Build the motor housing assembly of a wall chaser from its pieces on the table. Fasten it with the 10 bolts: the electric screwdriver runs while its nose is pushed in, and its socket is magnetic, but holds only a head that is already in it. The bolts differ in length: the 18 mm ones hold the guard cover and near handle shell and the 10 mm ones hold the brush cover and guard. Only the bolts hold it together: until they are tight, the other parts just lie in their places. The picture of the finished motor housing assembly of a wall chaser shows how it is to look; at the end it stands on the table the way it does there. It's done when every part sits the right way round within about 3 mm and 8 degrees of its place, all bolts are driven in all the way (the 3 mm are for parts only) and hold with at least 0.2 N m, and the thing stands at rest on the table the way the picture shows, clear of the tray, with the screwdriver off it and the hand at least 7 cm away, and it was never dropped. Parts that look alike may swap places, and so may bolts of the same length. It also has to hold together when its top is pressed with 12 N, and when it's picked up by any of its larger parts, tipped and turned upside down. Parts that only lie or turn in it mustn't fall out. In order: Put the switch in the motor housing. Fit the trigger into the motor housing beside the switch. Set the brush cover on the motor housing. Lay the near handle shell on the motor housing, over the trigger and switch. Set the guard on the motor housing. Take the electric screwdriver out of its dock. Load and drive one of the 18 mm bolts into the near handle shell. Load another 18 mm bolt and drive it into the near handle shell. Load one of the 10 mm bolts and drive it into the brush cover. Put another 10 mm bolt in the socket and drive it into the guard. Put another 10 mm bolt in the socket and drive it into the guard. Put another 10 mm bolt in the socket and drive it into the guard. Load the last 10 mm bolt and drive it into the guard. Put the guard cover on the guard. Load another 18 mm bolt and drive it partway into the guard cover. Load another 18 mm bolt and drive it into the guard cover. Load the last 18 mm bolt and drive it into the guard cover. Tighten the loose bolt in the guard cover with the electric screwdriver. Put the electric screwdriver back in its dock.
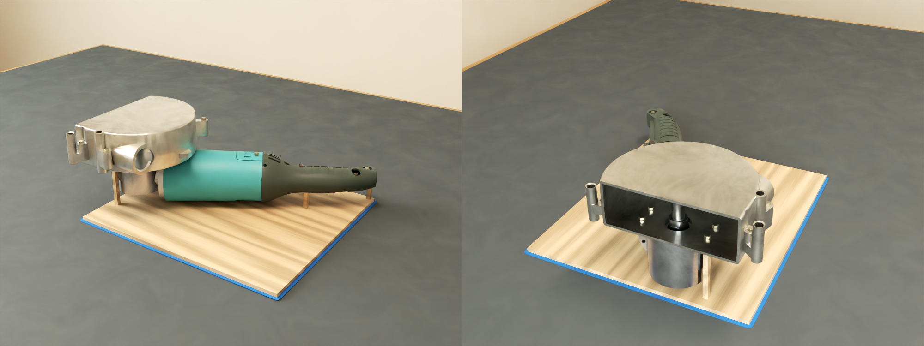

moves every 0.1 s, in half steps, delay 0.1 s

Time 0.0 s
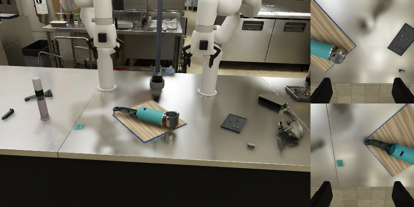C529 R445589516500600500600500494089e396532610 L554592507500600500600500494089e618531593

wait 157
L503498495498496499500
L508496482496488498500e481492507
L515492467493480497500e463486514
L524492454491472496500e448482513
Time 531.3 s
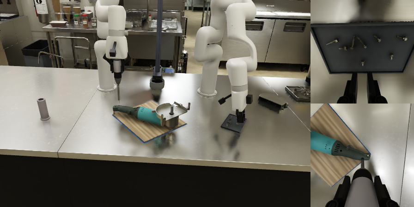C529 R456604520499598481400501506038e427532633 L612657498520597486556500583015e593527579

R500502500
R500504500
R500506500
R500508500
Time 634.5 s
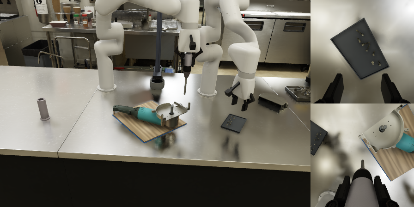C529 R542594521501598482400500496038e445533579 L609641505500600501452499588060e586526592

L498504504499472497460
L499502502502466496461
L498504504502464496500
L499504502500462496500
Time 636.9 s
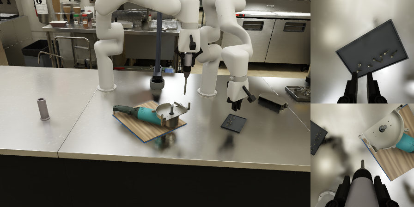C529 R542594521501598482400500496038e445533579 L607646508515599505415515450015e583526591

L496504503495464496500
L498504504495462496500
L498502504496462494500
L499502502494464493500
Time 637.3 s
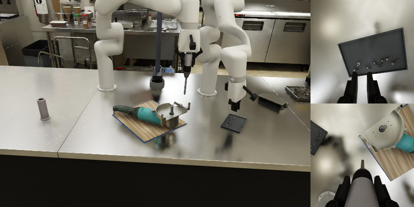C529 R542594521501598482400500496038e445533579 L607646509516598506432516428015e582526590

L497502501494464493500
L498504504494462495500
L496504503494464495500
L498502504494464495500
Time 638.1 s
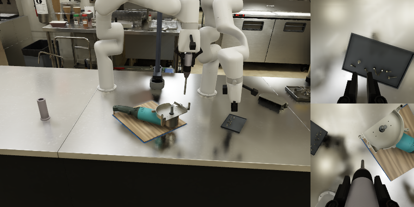C529 R542594521501598482400500496038e445533579 L606648510521597508481512403015e581526590

L498504504492464494500
L499502502492464494500
L496502503493464492500
L498504504493466492500
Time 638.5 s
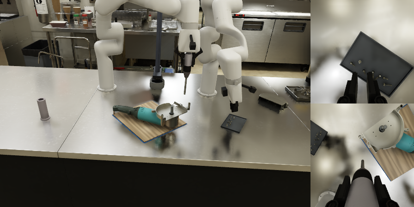C529 R542594521501598482400500496038e445533579 L605648510524597508507506400015e580526589

L497508501494468495500
L499514502495472496500
L499520502495480496500
L499526502496488498500
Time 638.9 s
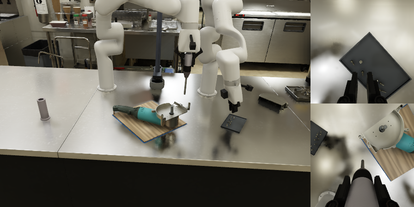C529 R542594521501598482400500496038e445533579 L605650511526596509529501404015e582526587

L499526502498494499500
L500518500
L500510500
hold
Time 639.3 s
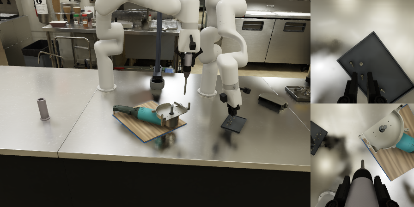C529 R542594521501598482400500496038e445533579 L605655511526596509533500406015e586526584

hold
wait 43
L500502500
L500502500500500500503
L500504500500500500503
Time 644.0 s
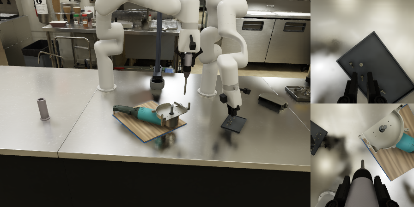C529 R542594521501598482400500496038e445533579 L605656511526596509533500406015e587526583

L501506498500500500497
L503508499
L503510499
L504510502
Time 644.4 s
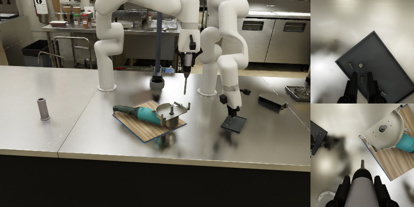C529 R542594521501598482400500496038e445533579 L605657511526596509533500406013e589527582

L502510501
L504510502
L504512502
L504510502
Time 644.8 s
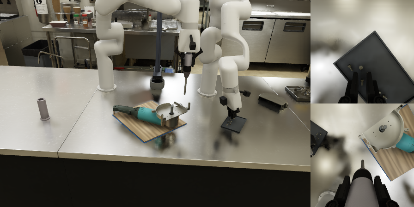C529 R542594521501598482400500496038e445533579 L606659511526596509533500406013e592527580

L501510503
L502508501
L502508501
L502506501
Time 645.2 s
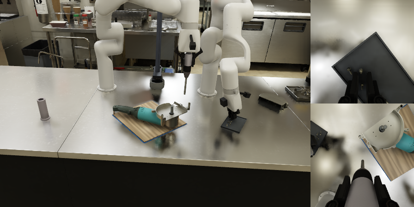C529 R542594521501598482400500496038e445533579 L606661511526596509533500406013e594527578

L500504500
L500504500
L501504498
L501504498
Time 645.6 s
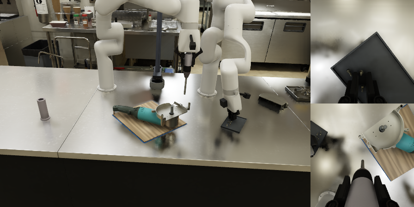C529 R542594521501598482400500496038e445533579 L607662511526596509533500406013e595528577

L500500500
hold
hold
hold
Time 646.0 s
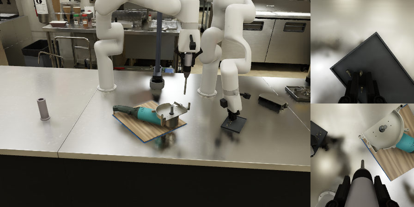C529 R542594521501598482400500496038e445533579 L607662511526596509533500406013e595528577

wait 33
L500500500500500500494
L500500500500500500494
L500500500500500500494
L500500500500500500490
hold
hold
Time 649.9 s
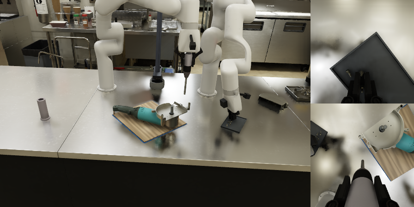C529 R542594521501598482400500496038e445533579 L607662511526596509533500406006e595528577

hold
L500498500
L500496500
L500492500
L504490500
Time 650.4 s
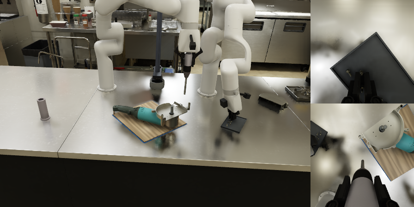C529 R542594521501598482400500496038e445533579 L607662511526596509533500406006e594528578

L511488496
L518490495
L527492490
L531496490
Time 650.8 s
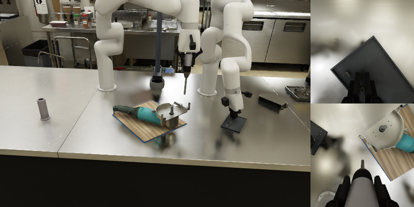C529 R542594521501598482400500496038e445533579 L609659511526596509533500406006e593527579

L532500488
L528504491
L526506492
L516506494
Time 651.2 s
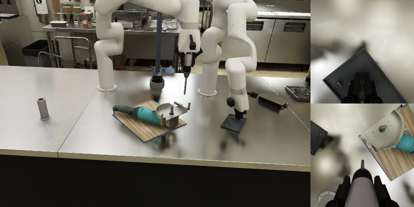C529 R542594521501598482400500496038e445533579 L616660509526596509533500406006e598528577

L508506497
L503506499
hold
hold
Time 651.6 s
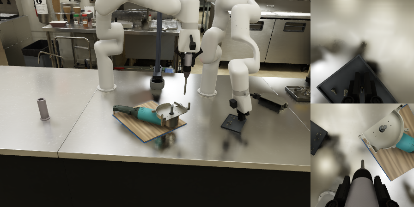C529 R542594521501598482400500496038e445533579 L617661508526596509533500406006e600529576

hold
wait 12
L500502500
L500504500
L500504500
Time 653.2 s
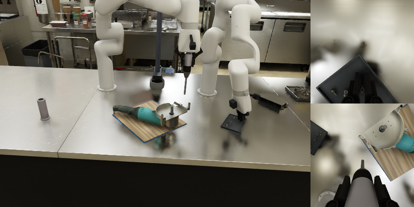C529 R542594521501598482400500496038e445533579 L617661508526596509533500406006e600529576

L501504498
L501504498
L500504500
L500504500
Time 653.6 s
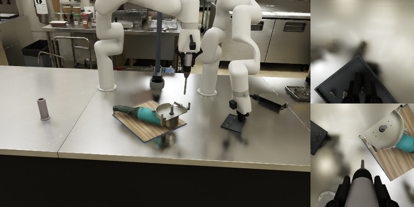C529 R542594521501598482400500496038e445533579 L617662508526596509533500406006e601529575

L500500500
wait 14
L500500500500500500515
L500500500500500500507
hold
hold
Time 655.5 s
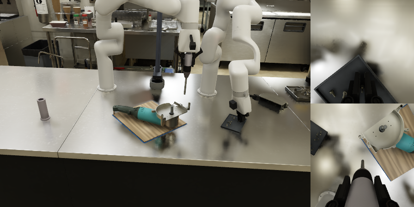C529 R542594521501598482400500496038e445533579 L617662508526596509533500406014e601529575

hold
L502496501
L500492500
L498488499499500502500
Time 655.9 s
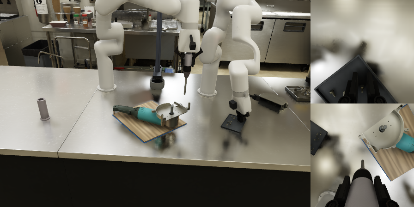C529 R542594521501598482400500496038e445533579 L617662508526596509533500406013e600529576

L496486498498500504500
L495484497498500508505
L488486497496500514500
L485490495493500519500
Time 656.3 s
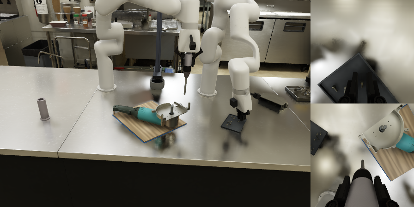C529 R542594521501598482400500496038e445533579 L616659507522597508533500406014e596528579

L481494493491500524500
L482496492491500524497
L485498495493500521500
L488500497495500515500
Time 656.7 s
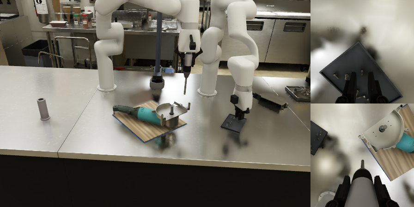C529 R542594521501598482400500496038e445533579 L613657506506600502533500406018e593527581

L490500498496500509500
hold
L498500499499500502500
hold
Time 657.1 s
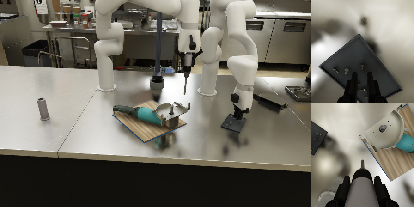C529 R542594521501598482400500496038e445533579 L611657506501600500533500406015e593527581

L500500500
hold
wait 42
L500502500
L500502500500500500496
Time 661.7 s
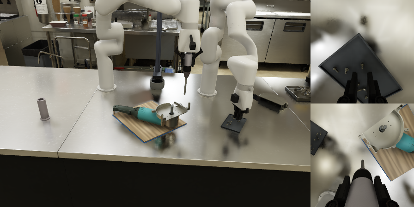C529 R542594521501598482400500496038e445533579 L611657506500600500533500406015e593527581

L500504500500502500500
L500506500
L500510500500504500500
L498510499500504500500
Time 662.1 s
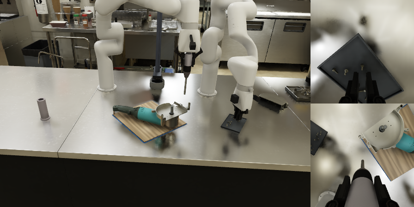C529 R542594521501598482400500496038e445533579 L611659506500600500531500405011e595527580

L498510499
L498510499500502500500
L500510500
L500508500
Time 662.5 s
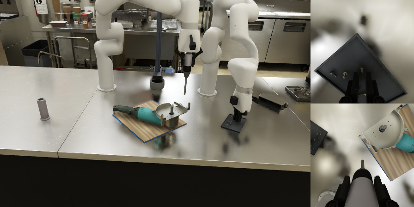C529 R542594521501598482400500496038e445533579 L611661506500600500530500405011e598528578

L500508500
L500508500
L500506500
L500504500
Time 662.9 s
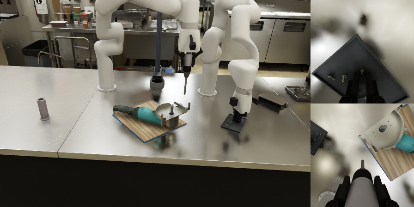C529 R542594521501598482400500496038e445533579 L611662506500600500530500405011e599528577

L500504500
L499506502
L500506500
L500500500
hold
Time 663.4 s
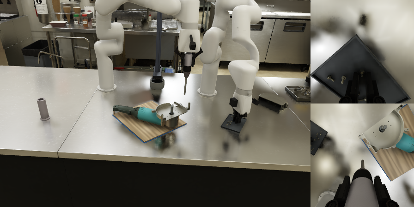C529 R542594521501598482400500496038e445533579 L611663506500600500530500405011e600528577

hold
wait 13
L500502500500500500494
L500502500500500500494
L500502500500500500494
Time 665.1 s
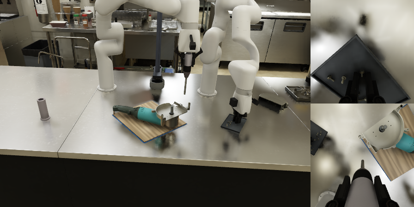C529 R542594521501598482400500496038e445533579 L611663506500600500530500405008e600528577

L500502500500500500495
hold
hold
hold
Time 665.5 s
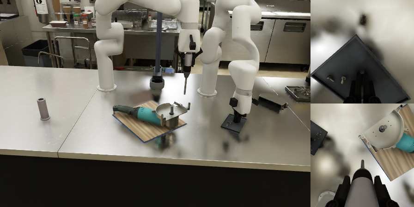C529 R542594521501598482400500496038e445533579 L611663506500600500530500405002e600529577

hold
hold
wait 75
R506500501 L500498500
R514502504 L500492500
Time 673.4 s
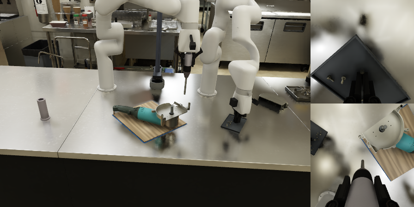C529 R543594521501598482400501496038e445533579 L611663506500600500530500405002e600528577

R525506507500498500500 L500482500500504500500
R537508511 L497476501501508503500
R551512515500498500500 L495474502502514505500
R561516520500496500500 L492476503503520508500
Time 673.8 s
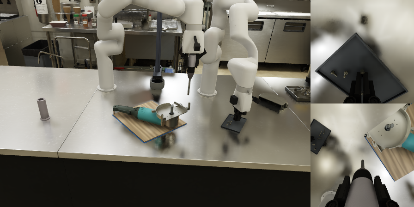C529 R550596523501598482400500495038e450536575 L610659506498600501525501403002e595527580

R561516520 L489482504504526511500
R554514516498498499500 L489488506503532512500
R540508510 L489492508502534514500
R527506508498498499500 L489492506502534514500
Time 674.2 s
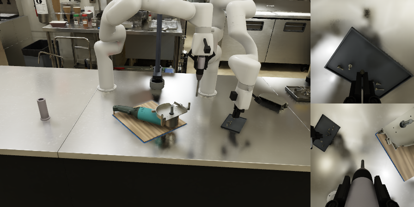C529 R561600527501598482400500493038e459542572 L608656507490599504503504400002e592527581

R515502505 L489492506501534516500
L487494505500534515500
L488494507500534515500
L488494507500534515500
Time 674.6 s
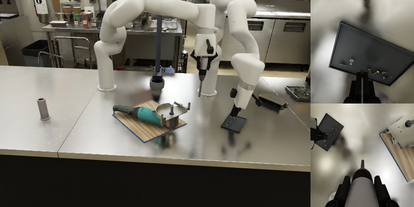C529 R563600527502598481400501493038e460543572 L605655508481598507477503403002e593527581

L490494507499534517500
L488494507499534517500
L489494506497532516500
L488494507494532517500
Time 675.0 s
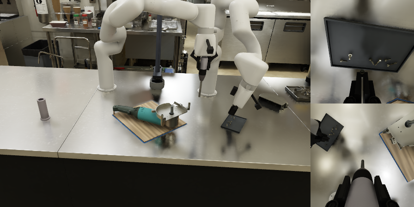C529 R563600527502598481400501493038e460543572 L603653510472595512454497411002e595527580

L489494508494532517500
L489494506494532517500
L489494506493532519500
L489496506493532519500
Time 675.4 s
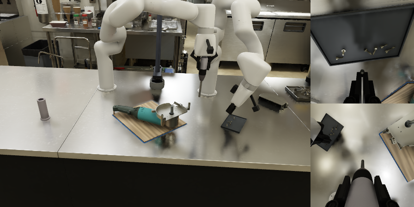C529 R563600527502598481400501493038e460543572 L600652511463592515436486425002e597527580

L489496506492532518500
L488496507492532518500
L489496506491530520500
L487496505491530520500
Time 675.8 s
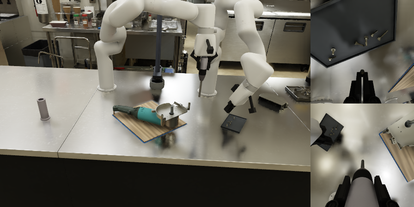C529 R563600527502598481400501493038e460543572 L598651512455587519423472443002e600528578

L488496507489530519500
L489496506488528521500e523504498
L489496506487528523500
L489496506486528520500
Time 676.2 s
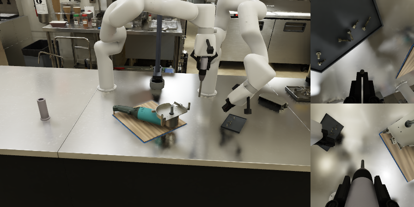C529 R563600527502598481400501493038e460543572 L595650514447582522418456463002e605529577

L486496507486528520500
L487496505485528522500
L489496506485528522500
L488496507484526521500
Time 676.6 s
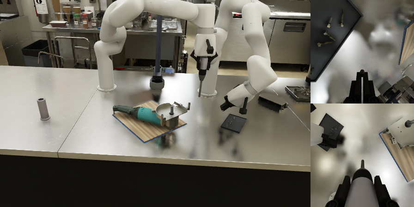C529 R563600527502598481400501493038e460543572 L593649515440576525420441485002e609531576

L488498507485524522500
L488498507483524523500
L488498507483526523500e534512498
L489498506481524522500
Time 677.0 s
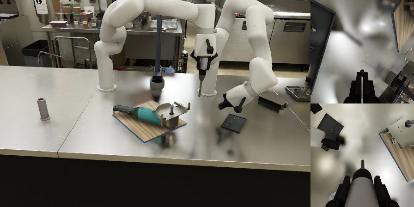C529 R563600527502598481400501493038e460543572 L590649517433569528430429507002e614532575

L489498506483522523500
L489498506481522522500
L489498506480522524500
L489498506480522524500
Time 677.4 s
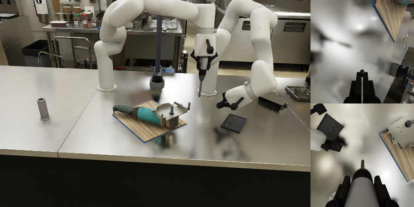C529 R563600527502598481400501493038e460543572 L588649518427561530445421528002e620535574

L488498507480520524500
L489498506478520523500
L489498506478518523500
L488498507477518525500
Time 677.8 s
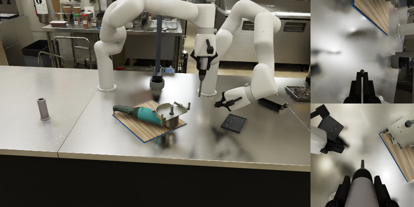C529 R563600527502598481400501493038e460543572 L585648519422553532465419547002e626539574

L488498507477518525500
L489500506477516525500
L489500506477516525500
L490500507477514525500
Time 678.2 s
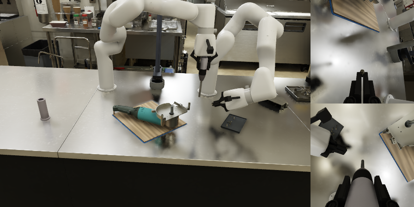C529 R563600527502598481400501493038e460543572 L583648521417544534486424563002e633543573

L489500506476514524500
L489502506476514524500e539534503
L489502506476514524500
L489502506477512527500
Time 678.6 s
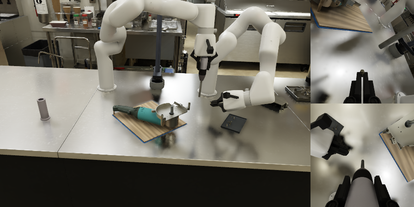C529 R563600527502598481400501493038e460543572 L580648522413535536506436577002e641550574

L486502507475510526500
L489502506475510526500
L486502507476508524500
L483504508479508521500
